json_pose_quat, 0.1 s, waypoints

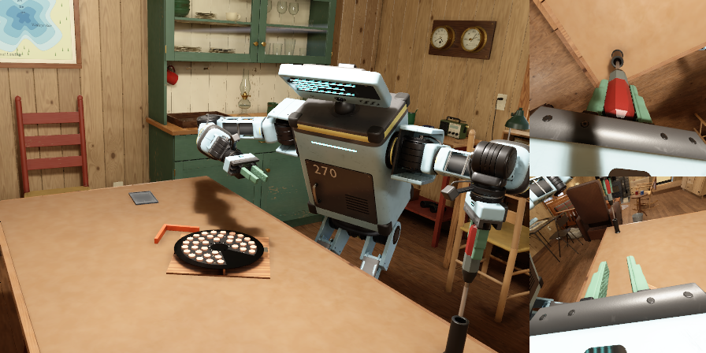R 392 -131 272, 17 95 -26, 98 -17 0, 30. L 493 549 285, 0 -1 -100, -86 -50 0, 32. Base. Camera 1562 740 719, -77 -56 -29, -60 80 6
{"right": {"position": [0.392, -0.131, 0.272], "rotation": [0.391, -0.606, -0.511, -0.468], "gripper": 0.030}, "left": {"position": [0.493, 0.549, 0.285], "rotation": [0.004, 0.867, -0.499, 0.002], "gripper": 0.032}, "base": [0.000, 0.000, 0.000]}

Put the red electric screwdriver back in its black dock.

{"right": {"position": [0.392, -0.131, 0.271], "rotation": [0.389, -0.607, -0.511, -0.467]}, "left": {"position": [0.491, 0.552, 0.261], "rotation": [0.005, 0.870, -0.494, 0.002], "gripper": 0.000}}
